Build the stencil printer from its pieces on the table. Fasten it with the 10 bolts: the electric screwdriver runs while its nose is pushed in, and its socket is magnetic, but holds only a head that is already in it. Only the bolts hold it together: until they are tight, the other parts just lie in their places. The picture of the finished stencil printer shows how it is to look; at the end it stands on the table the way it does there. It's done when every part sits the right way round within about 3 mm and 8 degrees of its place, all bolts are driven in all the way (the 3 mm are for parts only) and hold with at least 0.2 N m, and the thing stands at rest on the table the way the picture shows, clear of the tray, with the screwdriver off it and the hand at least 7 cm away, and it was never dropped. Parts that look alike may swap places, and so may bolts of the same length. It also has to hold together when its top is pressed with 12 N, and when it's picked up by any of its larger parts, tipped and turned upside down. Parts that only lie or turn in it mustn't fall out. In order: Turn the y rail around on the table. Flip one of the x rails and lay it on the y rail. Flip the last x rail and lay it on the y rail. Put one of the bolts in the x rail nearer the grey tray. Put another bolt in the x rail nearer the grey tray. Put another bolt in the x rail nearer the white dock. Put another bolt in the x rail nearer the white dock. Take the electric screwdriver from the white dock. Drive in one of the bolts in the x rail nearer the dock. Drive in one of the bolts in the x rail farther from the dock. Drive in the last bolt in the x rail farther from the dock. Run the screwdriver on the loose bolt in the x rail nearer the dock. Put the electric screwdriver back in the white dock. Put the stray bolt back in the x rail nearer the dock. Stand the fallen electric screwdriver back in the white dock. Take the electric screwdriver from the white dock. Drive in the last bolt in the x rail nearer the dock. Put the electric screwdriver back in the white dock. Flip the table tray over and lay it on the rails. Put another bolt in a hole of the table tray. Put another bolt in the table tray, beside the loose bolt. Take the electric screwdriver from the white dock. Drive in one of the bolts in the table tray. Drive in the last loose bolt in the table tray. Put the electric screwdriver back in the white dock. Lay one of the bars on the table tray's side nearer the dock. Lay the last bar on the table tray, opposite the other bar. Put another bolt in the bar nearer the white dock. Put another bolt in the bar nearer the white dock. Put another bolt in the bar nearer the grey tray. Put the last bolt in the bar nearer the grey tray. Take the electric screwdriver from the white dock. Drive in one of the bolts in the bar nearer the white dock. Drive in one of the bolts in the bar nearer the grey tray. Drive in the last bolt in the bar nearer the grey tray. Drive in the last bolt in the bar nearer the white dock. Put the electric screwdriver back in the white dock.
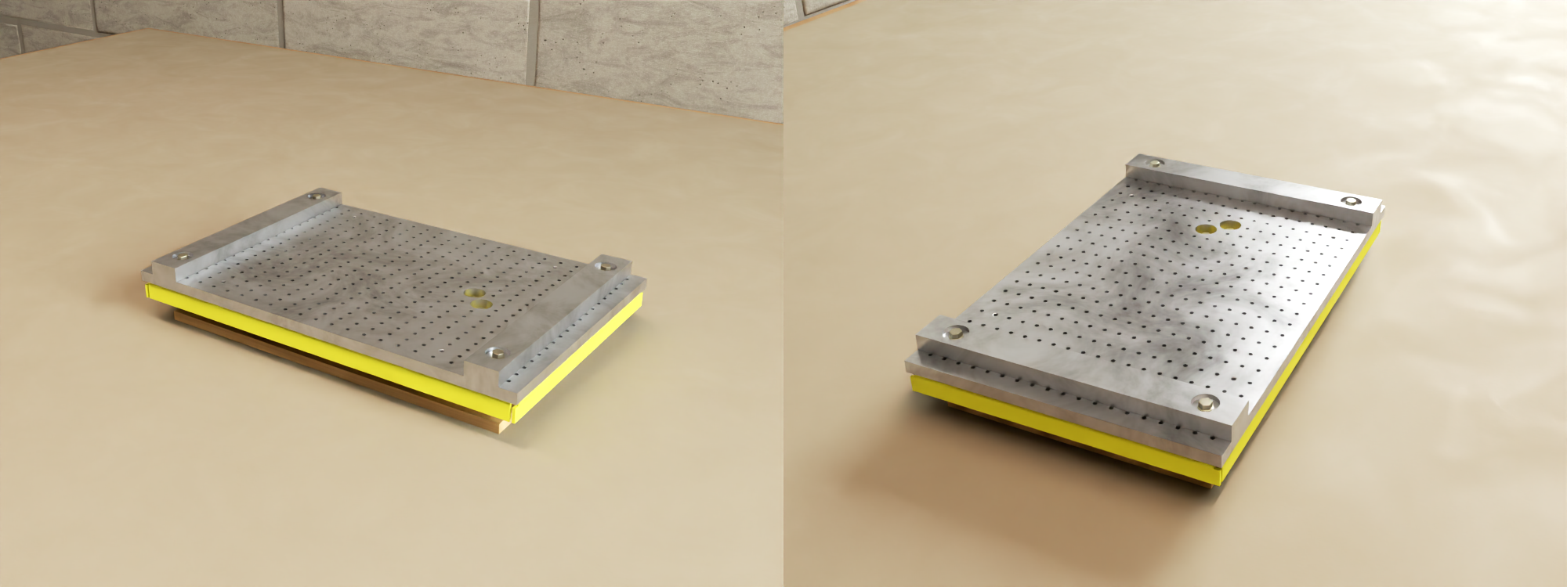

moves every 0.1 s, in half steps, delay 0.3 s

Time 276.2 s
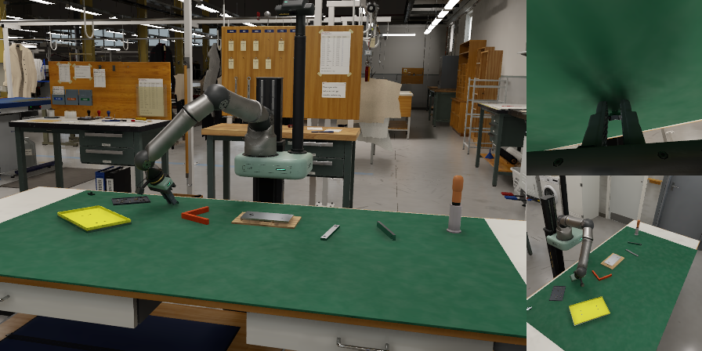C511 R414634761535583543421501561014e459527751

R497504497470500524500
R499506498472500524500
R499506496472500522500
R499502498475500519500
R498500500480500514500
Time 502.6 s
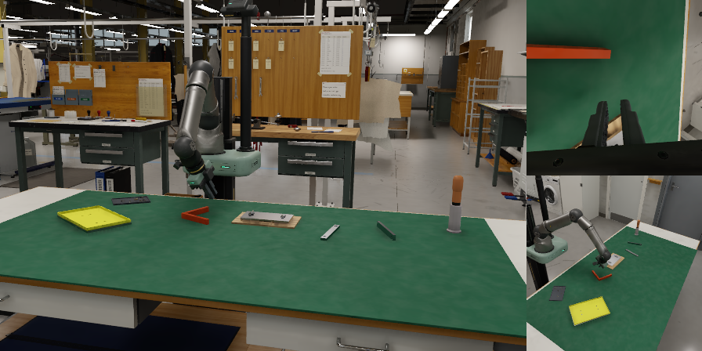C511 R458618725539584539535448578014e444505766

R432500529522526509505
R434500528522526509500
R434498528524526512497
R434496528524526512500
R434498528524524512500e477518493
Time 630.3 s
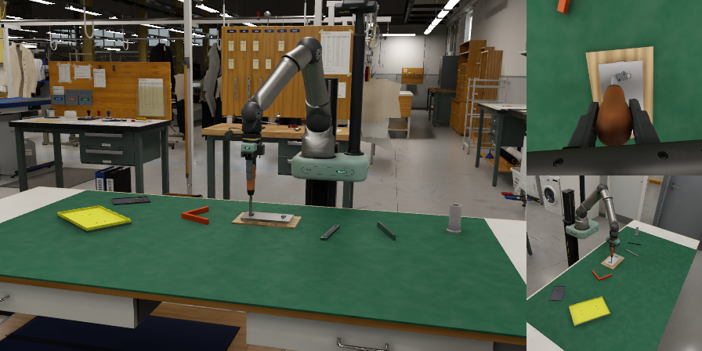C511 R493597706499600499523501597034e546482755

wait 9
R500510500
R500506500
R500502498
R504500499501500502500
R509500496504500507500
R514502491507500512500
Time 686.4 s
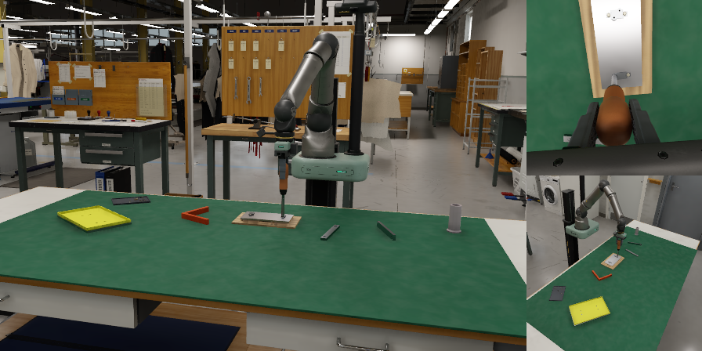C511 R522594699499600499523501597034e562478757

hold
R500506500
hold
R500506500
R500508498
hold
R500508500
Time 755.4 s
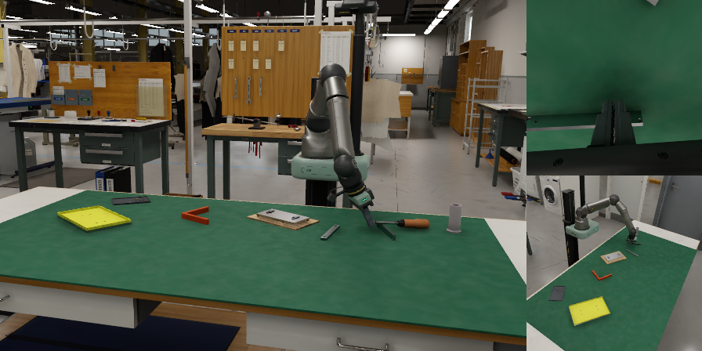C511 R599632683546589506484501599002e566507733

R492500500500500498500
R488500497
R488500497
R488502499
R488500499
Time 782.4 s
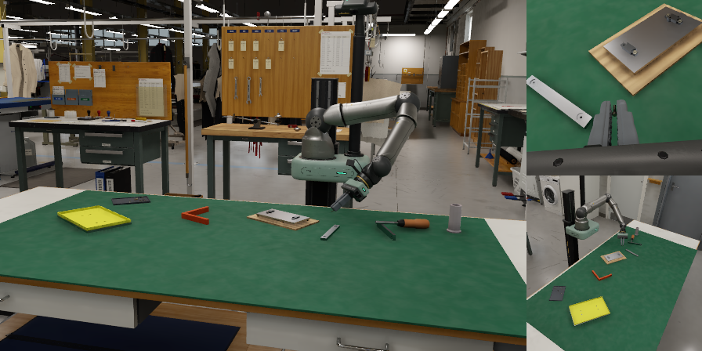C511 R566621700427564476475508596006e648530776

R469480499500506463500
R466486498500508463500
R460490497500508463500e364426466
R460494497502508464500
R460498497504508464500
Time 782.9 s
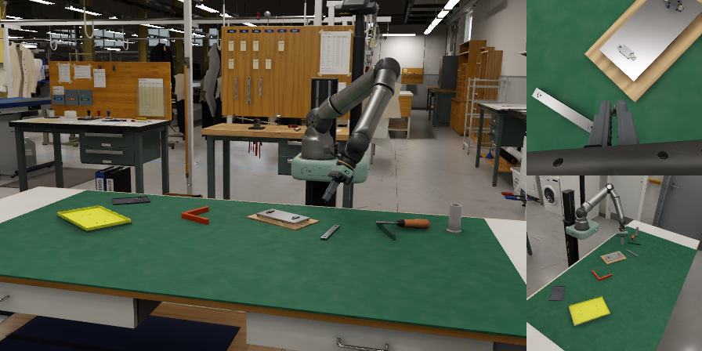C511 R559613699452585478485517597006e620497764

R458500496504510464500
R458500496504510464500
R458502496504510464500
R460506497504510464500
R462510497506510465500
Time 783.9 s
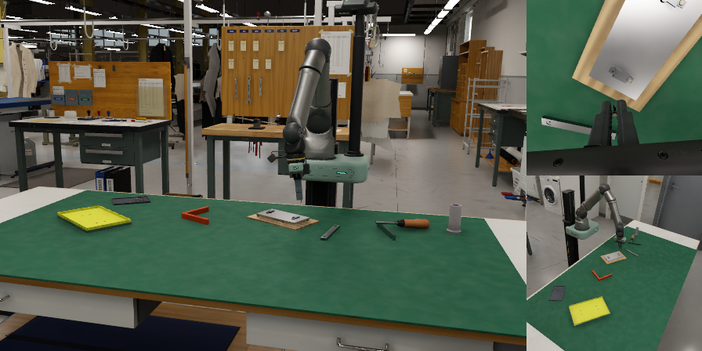C511 R536614697514598489513509599006e552484753

R489530502502502490500
R494528501
R498522500
R498516500
hold
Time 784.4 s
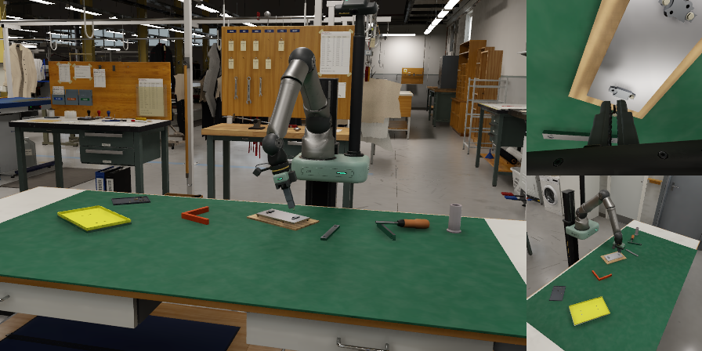C511 R530621697531595493519502598006e539493748

R500502500
hold
hold
hold
hold
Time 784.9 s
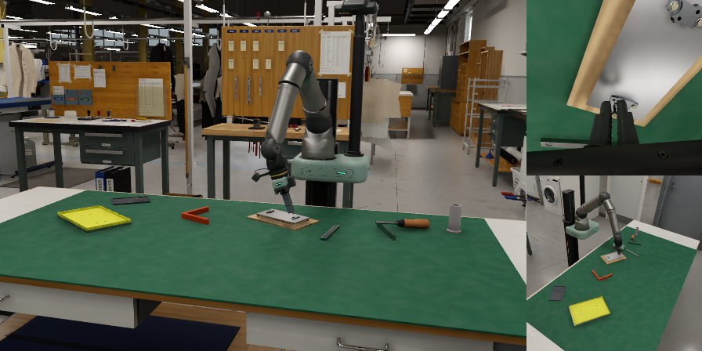C511 R530625697531595492519502598006e537495746

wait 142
R500502500502500500500
R500504498503500503500
R502506499505500505500
R502508499509500506500
R503510497510500509500
R500508498
R501506502501500502500
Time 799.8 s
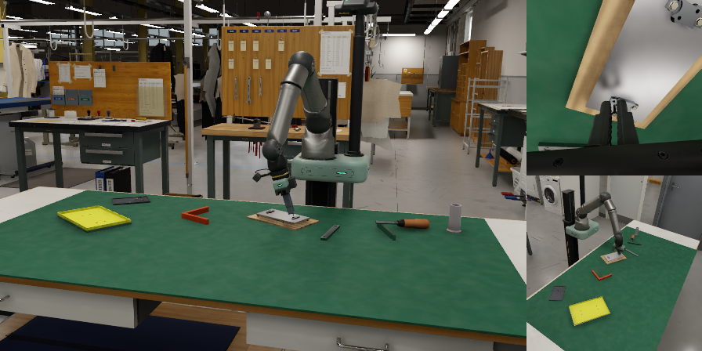C511 R530626697529596496519499598006e539496745

R500506502
R500506500
R500504500
R500504498
hold
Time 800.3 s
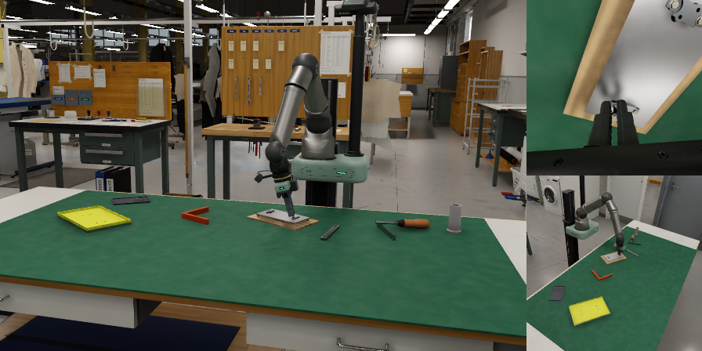C511 R530628696525597499519496598006e543498743

hold
R500500500500500500500
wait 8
R500502500
hold
R500504502
R500504502
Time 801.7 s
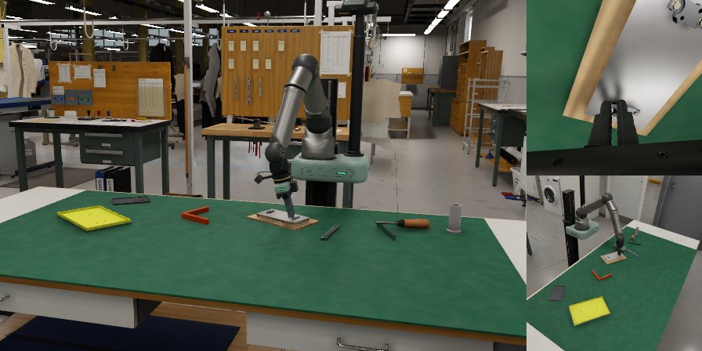C511 R530629696525597500519495598006e543498742

R500504500
hold
R500502500
hold
hold
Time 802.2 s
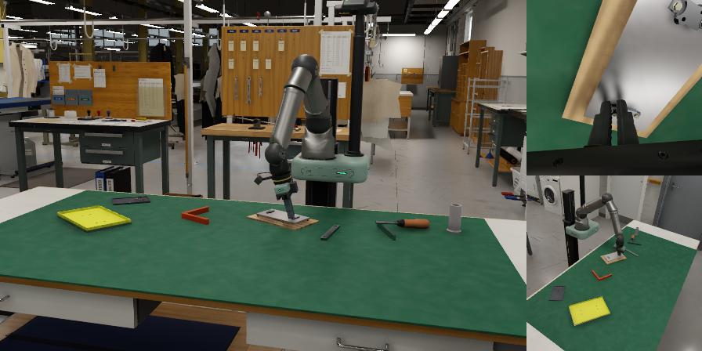C511 R530630696525597500519495598006e542499742

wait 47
R500502500500500500514
R500502500500500500505
hold
hold
R500500500e509500498
R500494500
R500490500500498502500
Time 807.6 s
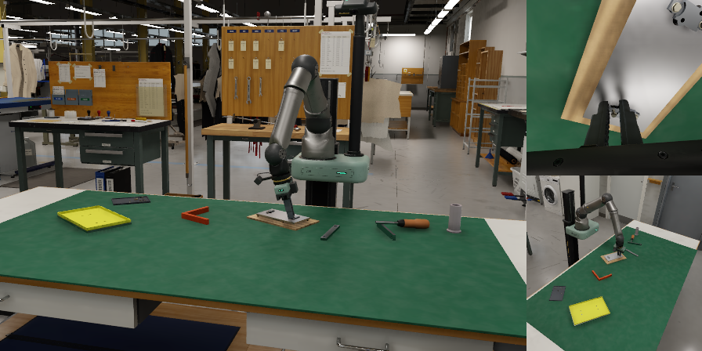C511 R530630697525597500519495598011e542499742

R500488500498494501500
R502488500497488503505
R501490502497480505500
R503492503494474507500
R503496503492470506500
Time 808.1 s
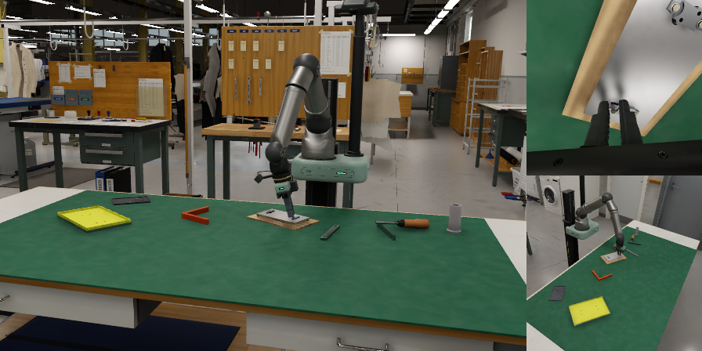C511 R530628697525597499517496599011e544498742

R504498501494468507500
R503500503494468507500
R505500503494468509503
R503500503494468509500
R506500501496468507500
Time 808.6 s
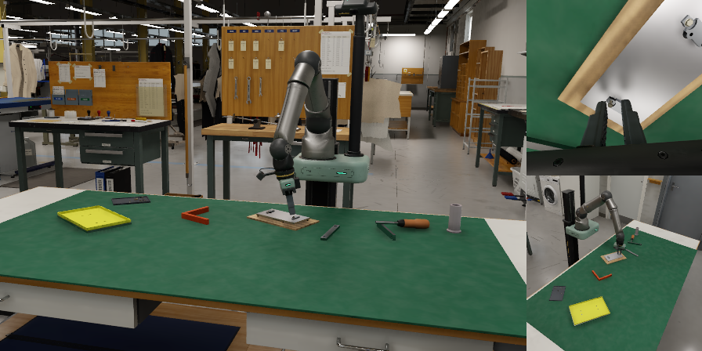C511 R531626697519598500492502600016e545495744

R505498503496468507500
R505498503496466509503
R503500505496466509500e516494502
R503502505498468508500
R505500503498468508500e503496503
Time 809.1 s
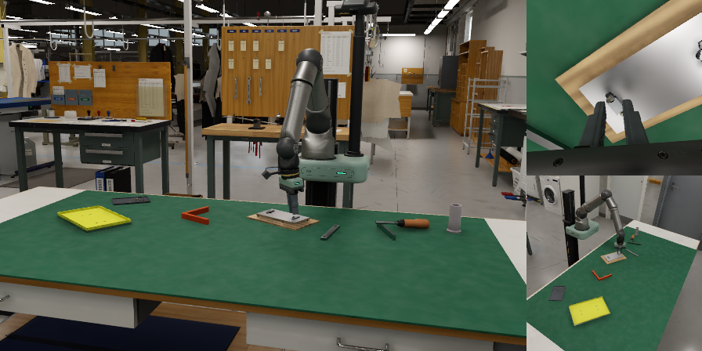C511 R533626698511599499461505592019e547493745

R504498501498468508503
R501498502499472506500e490494506
R503500503499478506500e486496507
R501500502499486504500
R502500500500490502500
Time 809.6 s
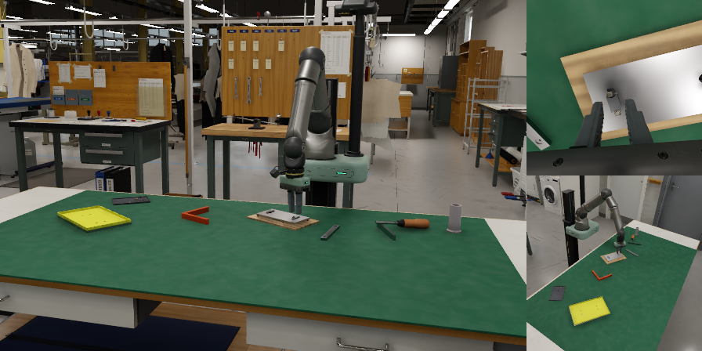C511 R534626699503600499434503575025e549491746

hold
hold
hold
hold
hold
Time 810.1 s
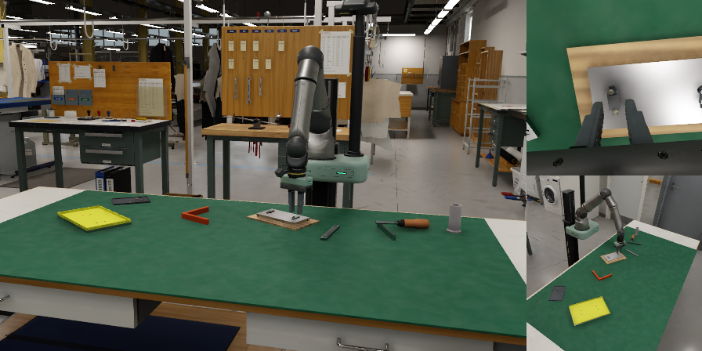C511 R534626700501600499424501565025e547491747

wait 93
R500504500
R500508500502498500497
R500512500502496500507e491508494
R500516500
R500518500500498500500e487512495
R500516498
R500510500
R500506500
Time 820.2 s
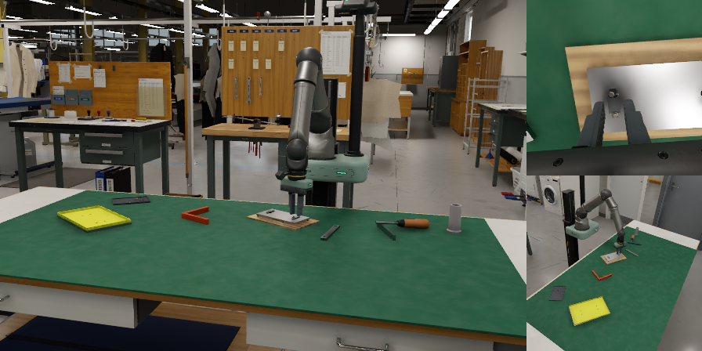C511 R534628700500600500423501564022e546493746

hold
hold
hold
hold
hold
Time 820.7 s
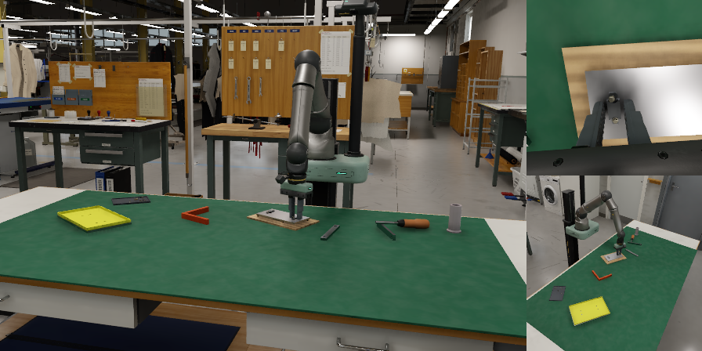C511 R534631699500600500422501563022e545495745

hold
hold
hold
R502500500500500500478
hold
R500500500
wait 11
R500502498
R500504498
R500506500
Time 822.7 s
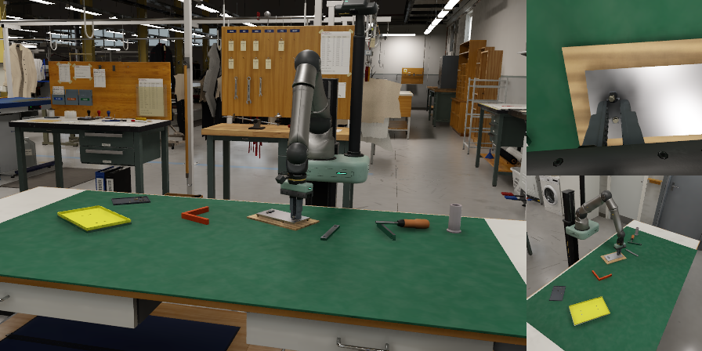C511 R534631700500600500422501563013e545494745

hold
R500508500
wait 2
R500510500500502500500
hold
R500510500500504500500
hold
R500510500500504500500
R500510500500506500500
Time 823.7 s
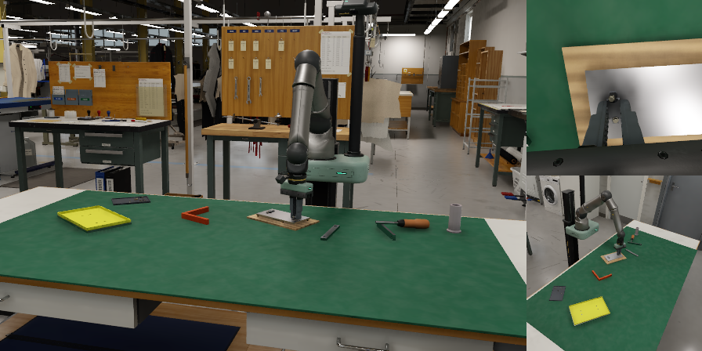C511 R534631699500600500422501563013e545495745

hold
hold
hold
hold
hold
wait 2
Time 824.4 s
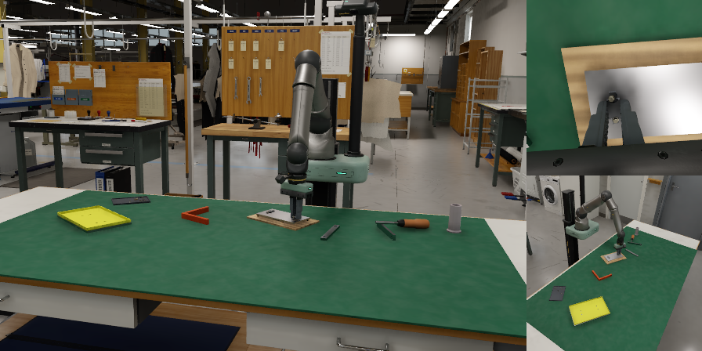C511 R534631699500600500423500564013e545495745

hold
hold
hold
hold
hold
hold
hold
hold
hold
hold
hold
hold
hold
hold
hold
hold
R500510500500504500500
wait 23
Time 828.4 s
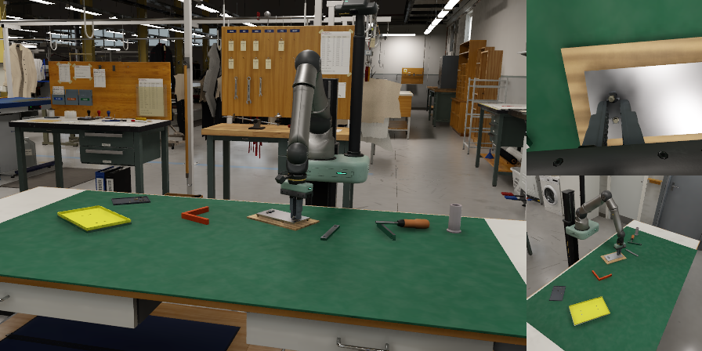C511 R534631699500600500424500564013e545495745

hold
hold
hold
hold
hold
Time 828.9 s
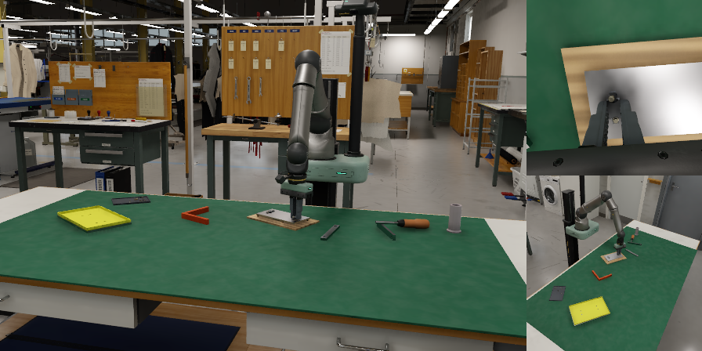C511 R534631699500600500424500565013e545495745

hold
hold
hold
hold
hold
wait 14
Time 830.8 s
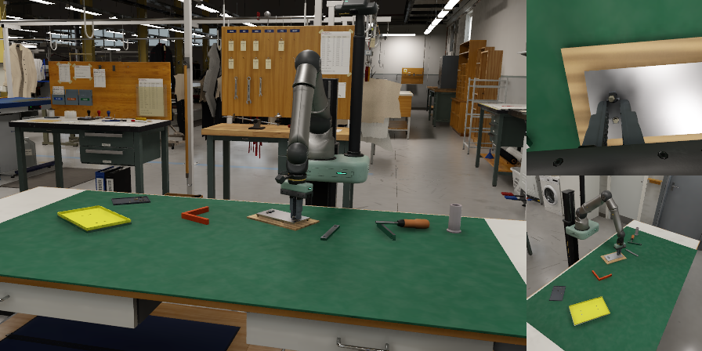C511 R534631699500600500424500565013e545495745

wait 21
R500510500500504500500
hold
R500510500500506500500
hold
R500512502
R498512501500508500500
hold
hold
R498514501500506500500
hold
R497514503
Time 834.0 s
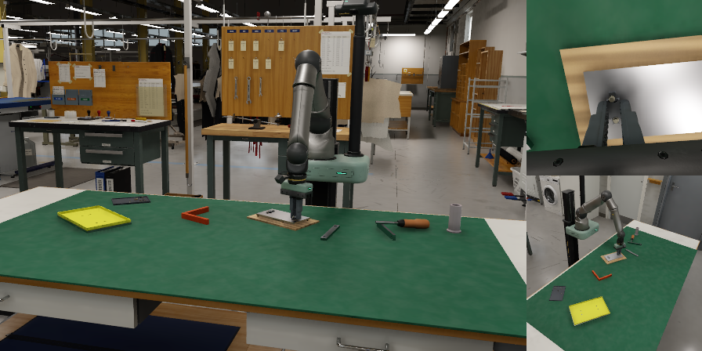C511 R534631699500600499425501566013e545495745

hold
R497514503502504500500
hold
hold
hold
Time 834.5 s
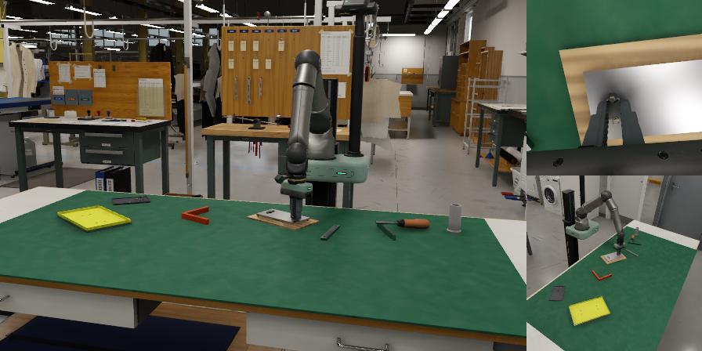C511 R534631699500600499426501567013e545494745

hold
hold
hold
hold
hold
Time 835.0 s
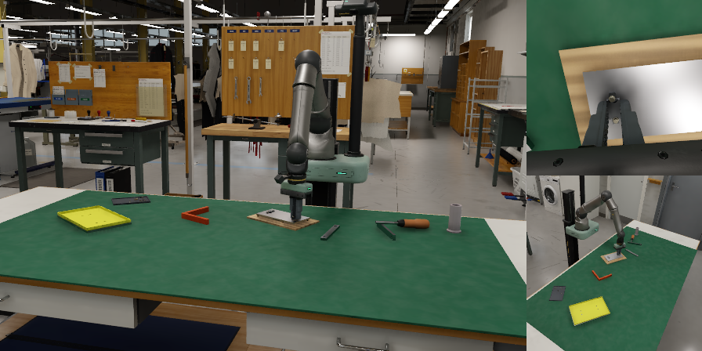C511 R534631699500600499426501567013e545495745

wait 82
R498512501
R498510501
R498508501500502500500
R500506500
R500504500
R500502500500500500500
R500500500
R500500500500500500514
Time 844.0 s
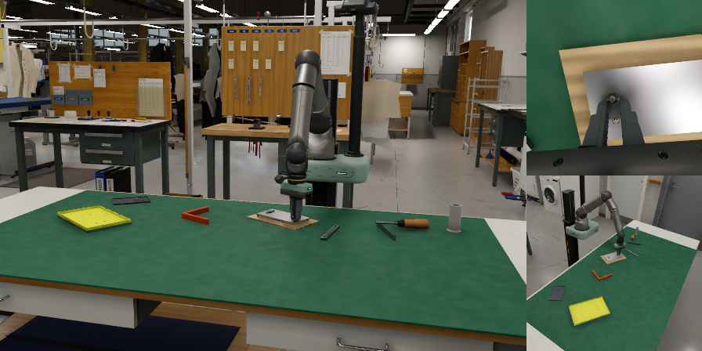C511 R534631699500600499426501567013e545495745

R500498500500502500511
hold
R500500500500500500500
R500496500
R500484500
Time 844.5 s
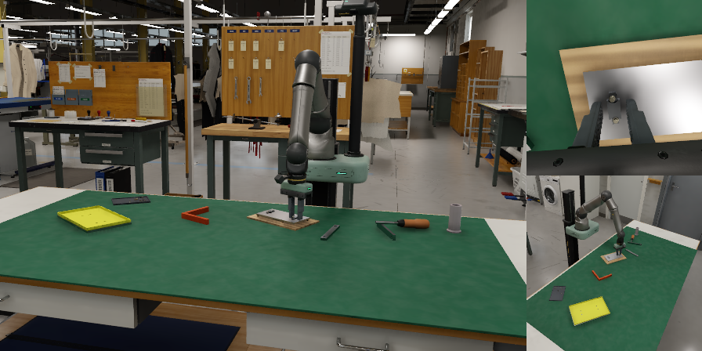C511 R534631699500600499426501567025e545494745

R502476500
R502472500
R500478500
hold
hold
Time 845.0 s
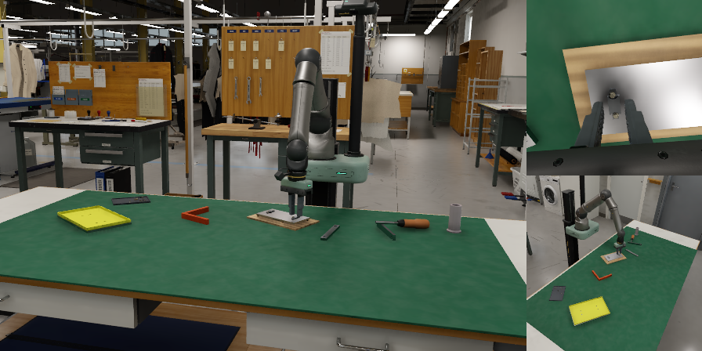C511 R534628700500600499426501567024e545492747

R500500500
hold
hold
hold
hold
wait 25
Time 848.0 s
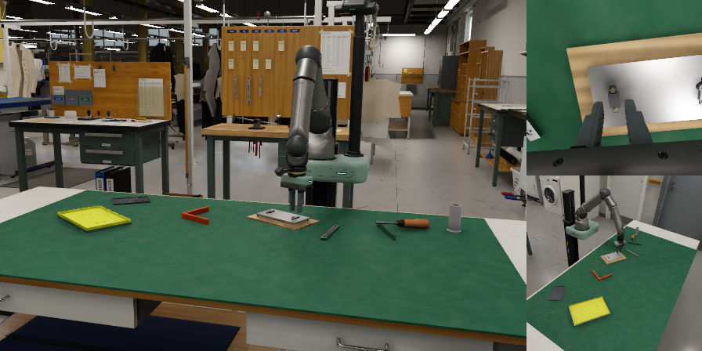C511 R534625700500600499426501567024e546490748

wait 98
R500496498
R500492498
R507486497500502500500
R515478497500504502505
R528472496499506504500
R540470495499508504500
R555470494499512506500
R569474494501516506503
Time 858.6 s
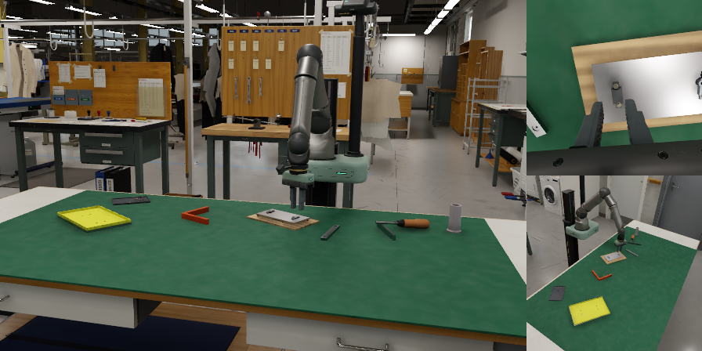C511 R536622699500600499427501568029e548488750

R582480491500518508500
R589488490498518510504
R595492488498518510500
R598494486498520508503
R598498486498520508500e585512504
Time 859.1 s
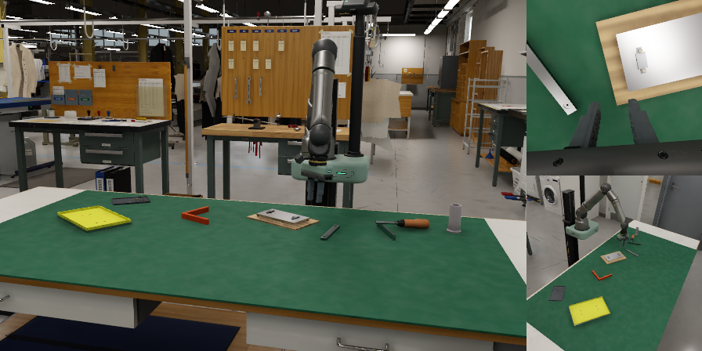C511 R553614697494600499436497577032e563484752

R597498488496520509503
R600500487496520509500
R598502486496518509503
R597504488496518509500
R595502488496520509504
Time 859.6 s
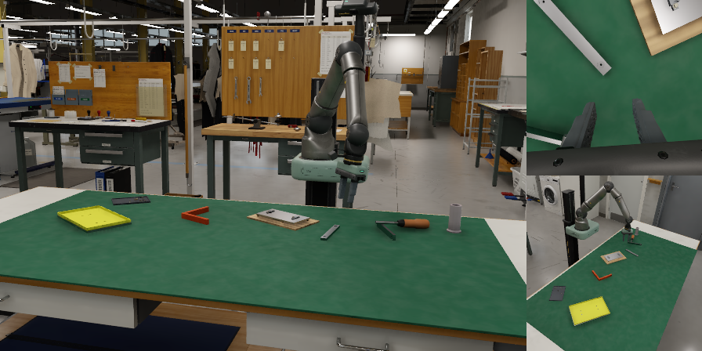C511 R580613694485599498452495588042e586486754

R594500485496520509500e572534509
R596500486494518509503
R598500486494518509500
R593502487494518509500
R587508490494516507500
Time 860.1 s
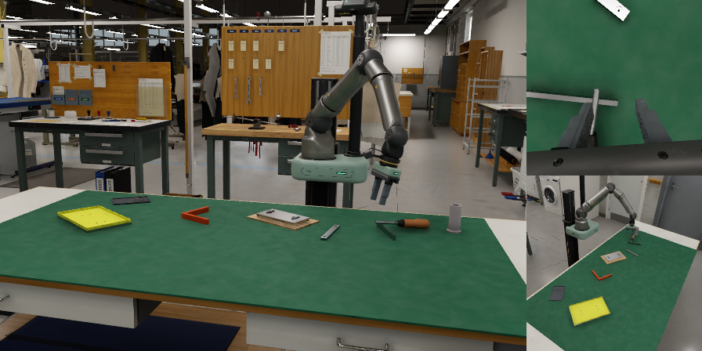C511 R607613690476597498470495595049e607494756

R576514491495514505503
R559522493495512505500e543550502
R545528494497508503500
R531528497498504501500
R515526495498504501500
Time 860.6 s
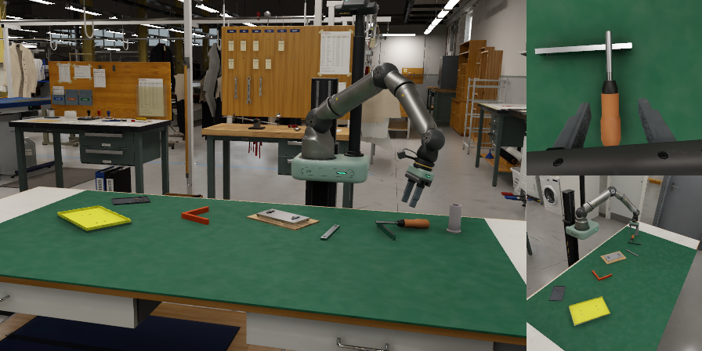C511 R632615687468595497487499599055e622506757

R506522499
R502516500
R500508500
R500502500
hold
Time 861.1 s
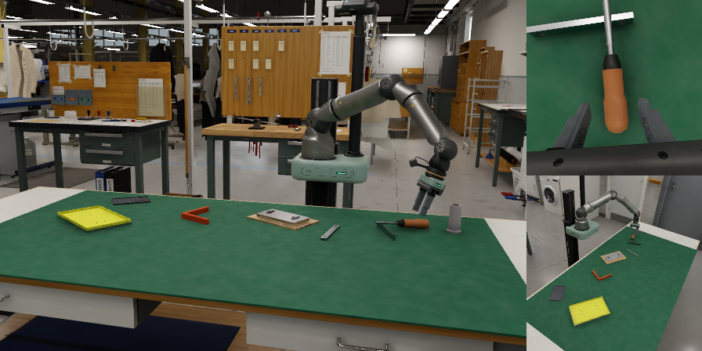C511 R639622686466594497492501600055e628516756

hold
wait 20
R500504500
R502510500500500500496
R502520499
R500530498
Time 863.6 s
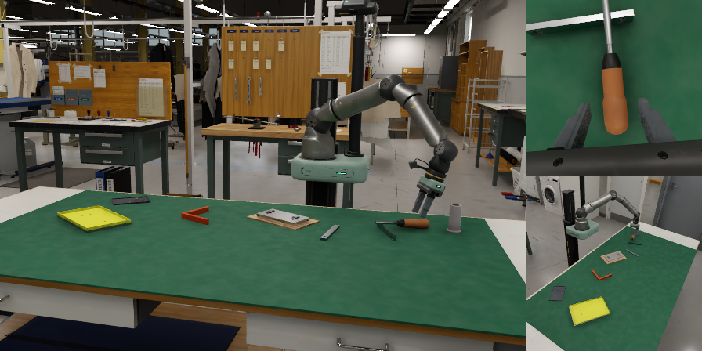C511 R639623686466594497492501600055e628516756

R500532498500498500500
R500530500
R500524500
R498518500500500500503
R500512500
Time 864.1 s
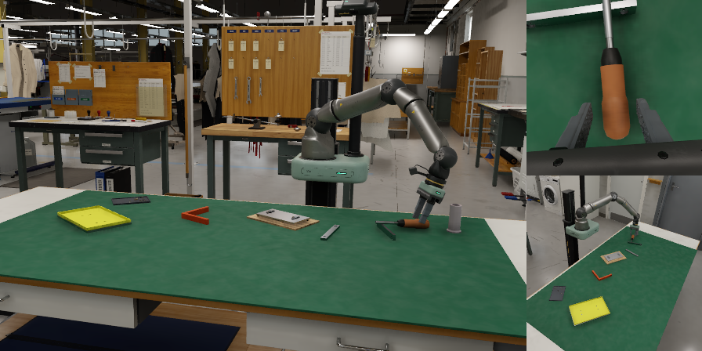C511 R640629686466594496491501600051e629520754

R500508500500500500497
hold
hold
hold
hold
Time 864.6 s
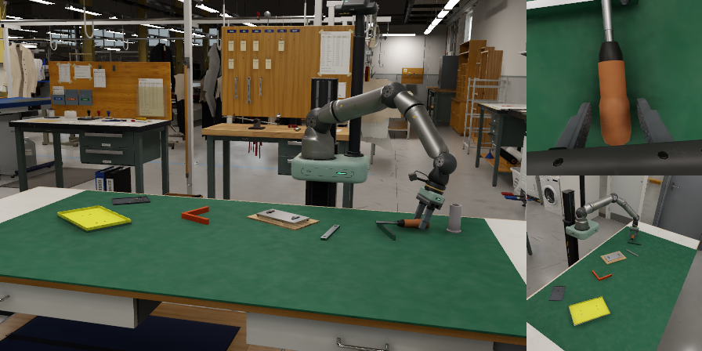C511 R640634686466594496491500600050e630523753

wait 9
R500500500500500500460
R500500500500500500460
R500500500500500500460
hold
hold
hold
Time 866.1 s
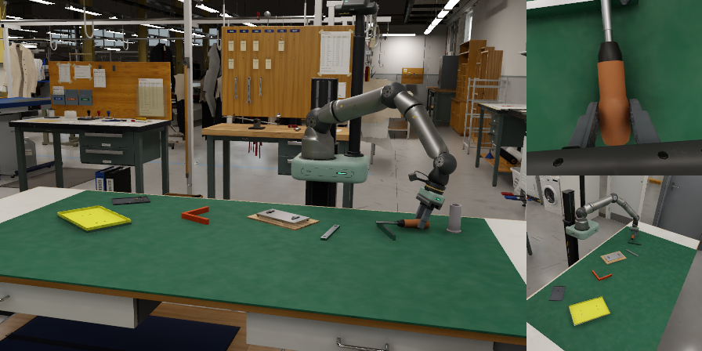C511 R640634686466594496491500600035e629523753

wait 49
R500498500
R502492500
R500484500
R498474500
R498464500
R500458502500502500500
R502452500497502497500
R502444499493504496500e496458524
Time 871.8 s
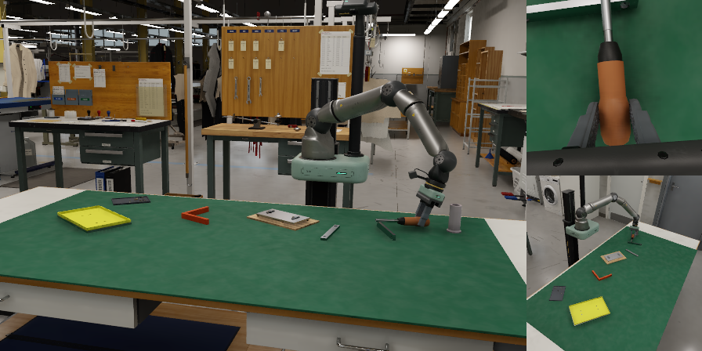C511 R640631686466594496491500600035e629521754

R502438499487506493500
R504436499484508490500
R502430499481512485500
R505428497479514483500
R507430497477514482500
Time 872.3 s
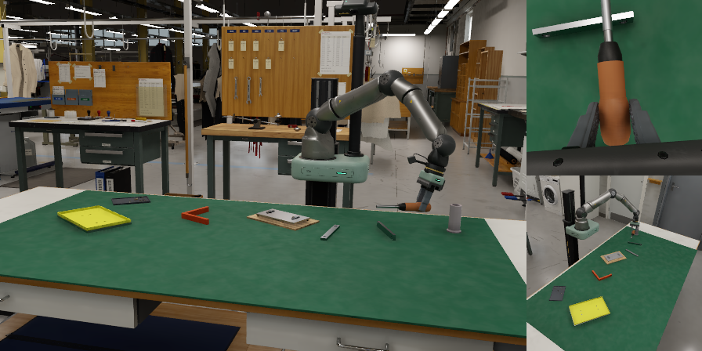C511 R640617686470595492494507600035e627510759

R511434498476514480500
R513440499476514478500
R514446495477516476500e484458541
R517454496479514475500
R517458496479514475500
